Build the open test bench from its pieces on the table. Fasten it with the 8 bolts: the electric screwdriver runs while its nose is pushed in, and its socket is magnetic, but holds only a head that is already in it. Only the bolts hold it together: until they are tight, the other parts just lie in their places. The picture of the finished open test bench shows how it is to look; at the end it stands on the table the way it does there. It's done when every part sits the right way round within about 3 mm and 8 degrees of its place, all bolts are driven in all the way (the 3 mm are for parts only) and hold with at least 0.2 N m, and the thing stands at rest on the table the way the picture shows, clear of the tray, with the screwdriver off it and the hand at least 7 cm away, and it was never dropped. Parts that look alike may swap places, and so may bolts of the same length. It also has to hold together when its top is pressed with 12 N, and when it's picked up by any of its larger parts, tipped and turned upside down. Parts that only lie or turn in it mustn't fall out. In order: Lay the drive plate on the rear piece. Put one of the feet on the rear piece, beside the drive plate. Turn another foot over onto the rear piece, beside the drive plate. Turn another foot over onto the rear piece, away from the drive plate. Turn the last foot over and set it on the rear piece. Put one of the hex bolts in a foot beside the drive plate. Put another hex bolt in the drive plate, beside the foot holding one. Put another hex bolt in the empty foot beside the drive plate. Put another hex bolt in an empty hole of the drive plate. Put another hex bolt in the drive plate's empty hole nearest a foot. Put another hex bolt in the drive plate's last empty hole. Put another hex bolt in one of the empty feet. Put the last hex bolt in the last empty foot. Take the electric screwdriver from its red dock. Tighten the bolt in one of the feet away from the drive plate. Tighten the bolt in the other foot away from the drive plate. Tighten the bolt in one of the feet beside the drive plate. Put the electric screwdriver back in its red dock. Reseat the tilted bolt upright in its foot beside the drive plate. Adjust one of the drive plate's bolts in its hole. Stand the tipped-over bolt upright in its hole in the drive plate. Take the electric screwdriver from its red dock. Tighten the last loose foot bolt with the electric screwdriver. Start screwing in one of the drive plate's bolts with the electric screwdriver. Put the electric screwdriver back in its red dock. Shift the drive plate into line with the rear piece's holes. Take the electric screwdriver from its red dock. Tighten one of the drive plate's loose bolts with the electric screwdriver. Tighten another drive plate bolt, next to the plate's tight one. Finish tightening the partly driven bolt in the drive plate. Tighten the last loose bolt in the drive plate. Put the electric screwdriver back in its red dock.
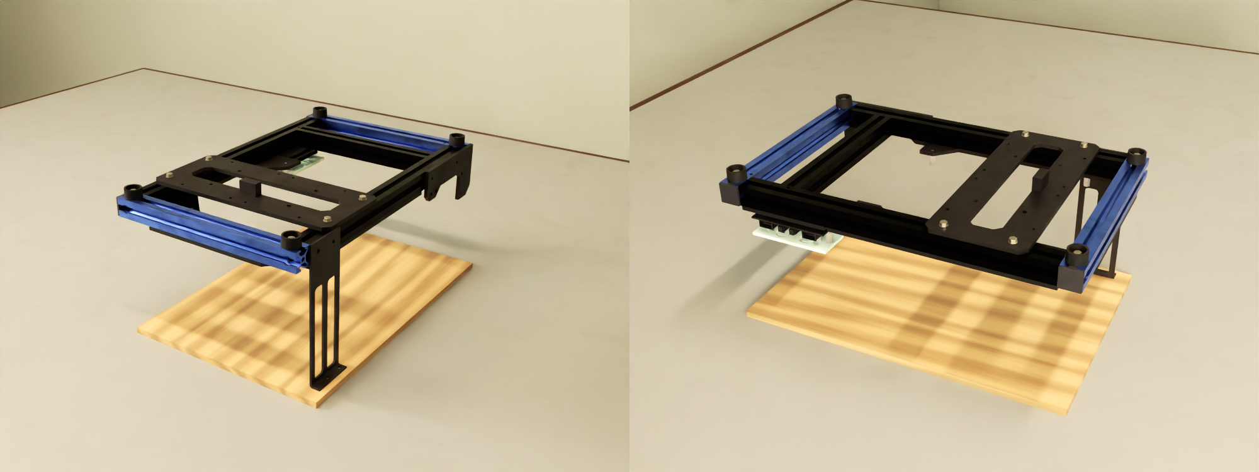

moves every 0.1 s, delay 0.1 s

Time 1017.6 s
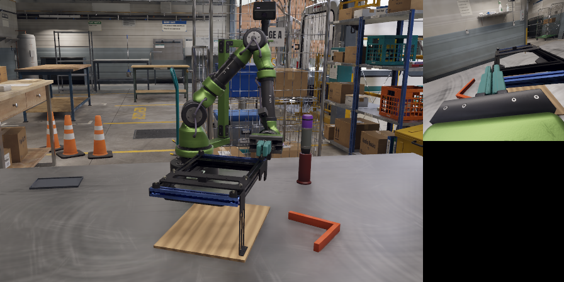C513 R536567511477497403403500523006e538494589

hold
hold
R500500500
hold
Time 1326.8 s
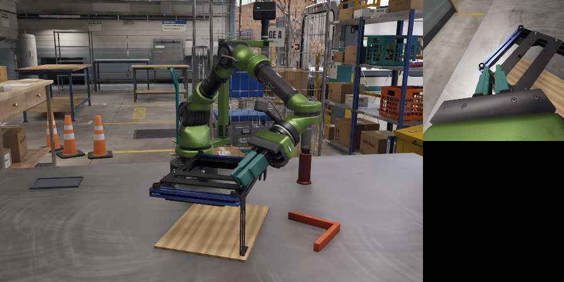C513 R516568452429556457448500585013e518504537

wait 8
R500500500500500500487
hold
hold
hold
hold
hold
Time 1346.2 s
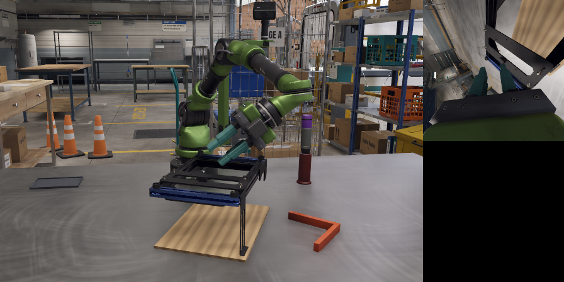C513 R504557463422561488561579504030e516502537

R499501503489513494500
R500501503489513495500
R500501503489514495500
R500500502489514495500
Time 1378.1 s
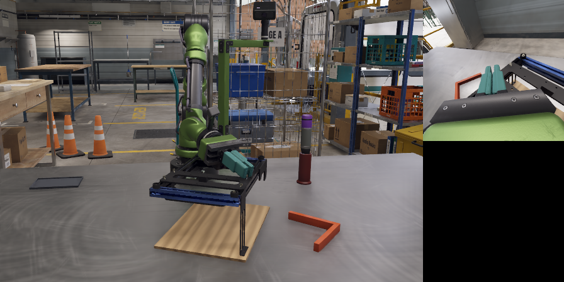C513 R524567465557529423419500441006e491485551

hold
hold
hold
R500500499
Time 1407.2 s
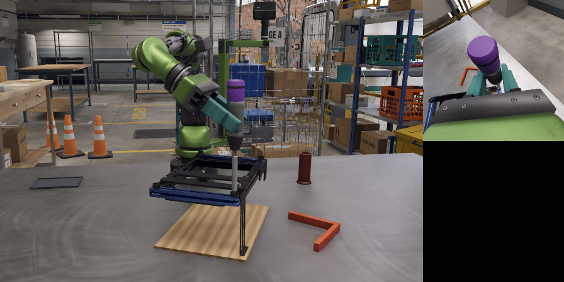C513 R517536441578557473467501406036e486500532

R500500502
R500500501
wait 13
R499499501
hold
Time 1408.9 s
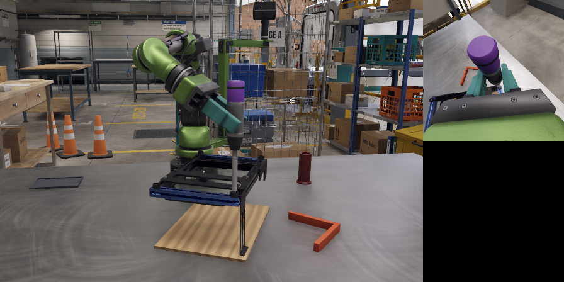C513 R517536441577557473467501406036e486499533

hold
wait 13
R500501500
R500502499
R500503500
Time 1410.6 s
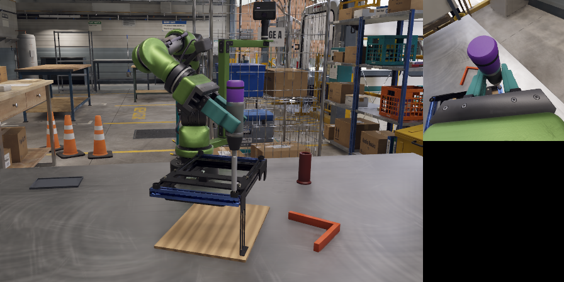C513 R517537442577557473467500406036e486499533

R500503501
hold
hold
R500503500
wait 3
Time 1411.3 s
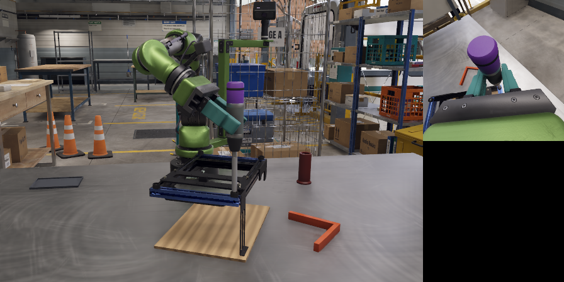C513 R517537442578557473467500406036e486498534

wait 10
R500504500
R500506500
R500507501
R500507501
R500508500
R501507500
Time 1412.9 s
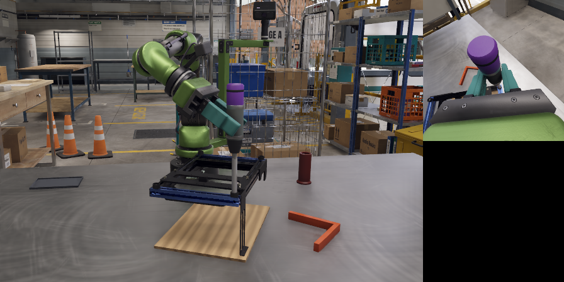C513 R517538442578557473467500406036e486498534

R501508500
hold
R500508501
hold
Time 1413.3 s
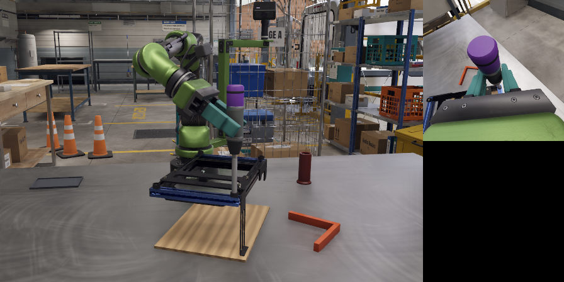C513 R517539442578557472467500406036e486498534

R500509500
hold
hold
hold
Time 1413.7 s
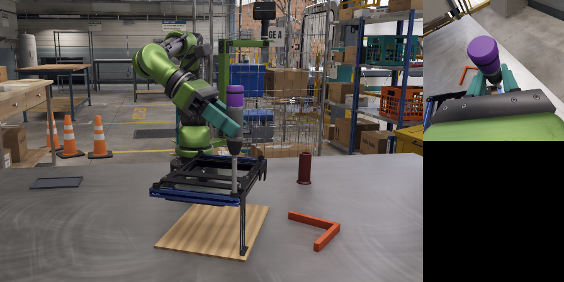C513 R517539442578556472467499406036e486498534

hold
hold
hold
hold
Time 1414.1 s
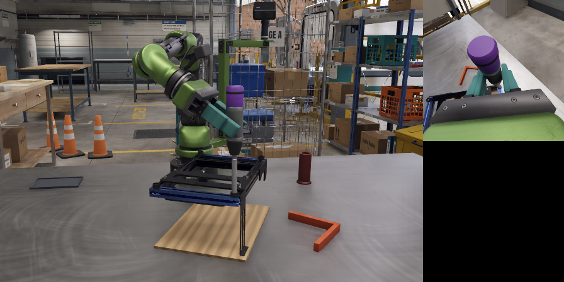C513 R517539442578556472467499406036e486498534

hold
R501509500
hold
hold
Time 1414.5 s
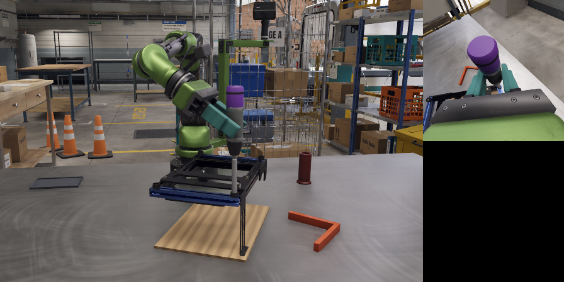C513 R517539442578556472467499406036e486498534

R500510500
hold
hold
hold
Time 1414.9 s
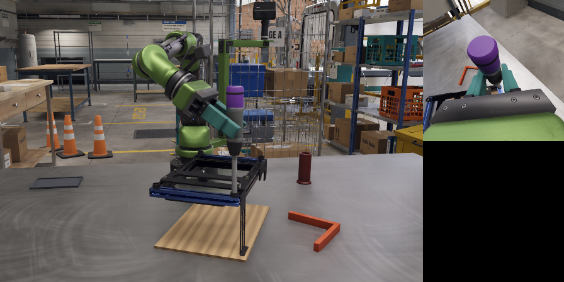C513 R517539442578556472467499406036e486498534

hold
R501510500
hold
hold
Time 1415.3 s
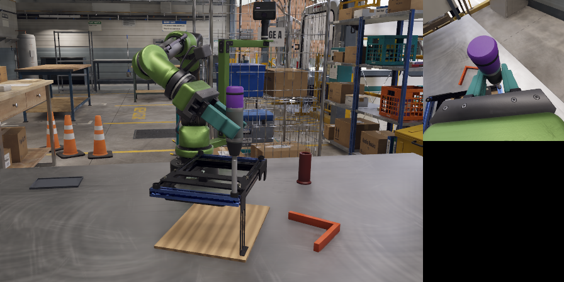C513 R517539442578556472467499406036e486498534

hold
hold
R500510500
hold
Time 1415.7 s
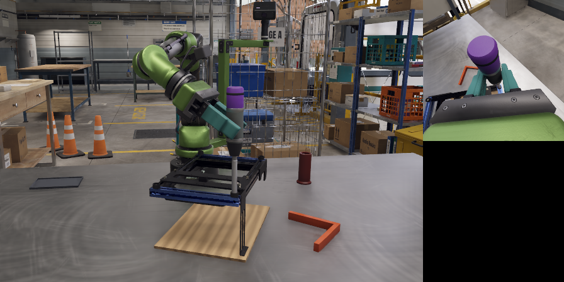C513 R517539442578557472467499406036e486498534

hold
R501510500
hold
R501511500
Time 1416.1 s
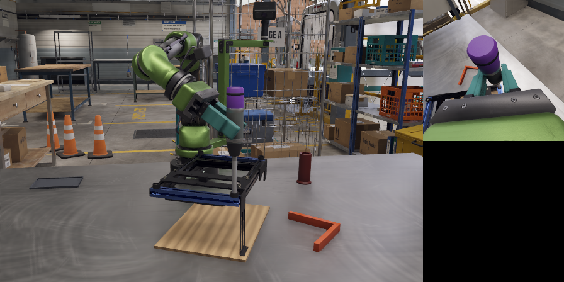C513 R517540442578557473468499405034e486498534

R500510500
hold
hold
hold
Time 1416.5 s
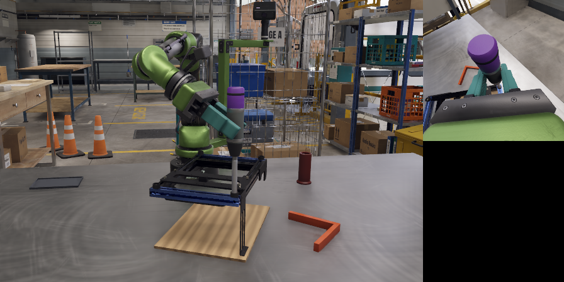C513 R517539442578556472467499406034e486498534

R501511500
hold
hold
hold
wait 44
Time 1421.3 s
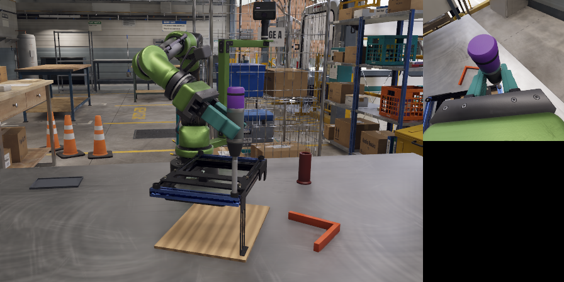C513 R517539442578556472467499406034e486498534

R501509500
R501506499
R500503499
R500500499
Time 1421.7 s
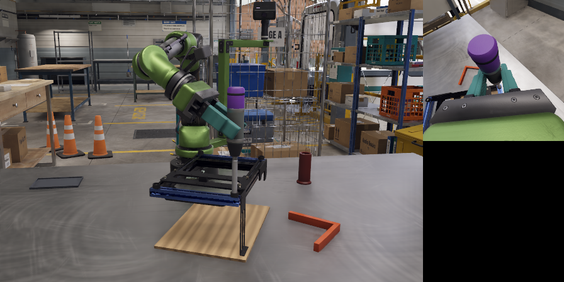C513 R517539442578557472467500406034e486498534

R500499500
R500499500
R500498500
R500496500
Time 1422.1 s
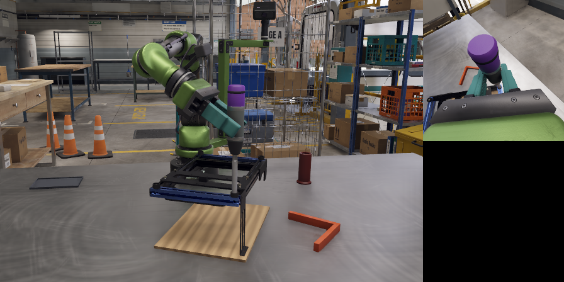C513 R517539442578557473467500406034e486499533

hold
hold
hold
hold
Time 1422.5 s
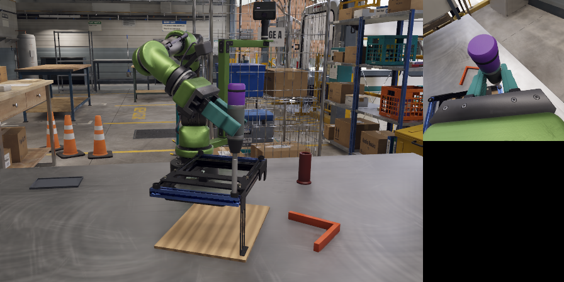C513 R517538442577557473467500406034e486499533

hold
R499499500
hold
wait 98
R500498500
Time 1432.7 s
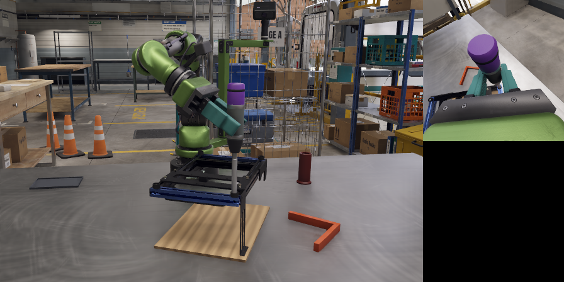C513 R517538442577557473467500406034e486499533

R500496501
R500495501
R500493500
R502491503
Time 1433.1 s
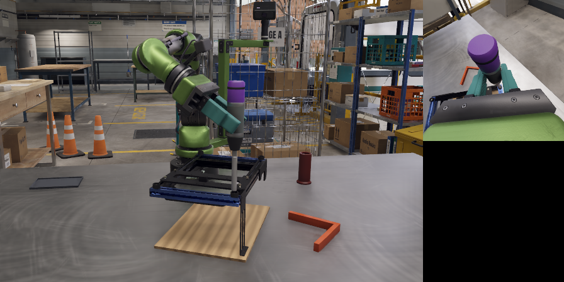C513 R517536442577557473467501406034e486498534

R503490507500499500500
R505492510500498500500
R507499513501497500500
R507502512
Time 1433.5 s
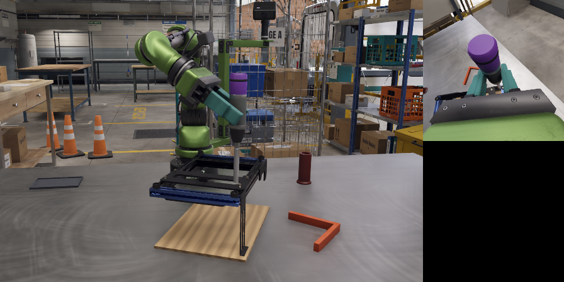C513 R518533445578558475469501405034e487496536

R504502508500498500500
R501501505
hold
hold
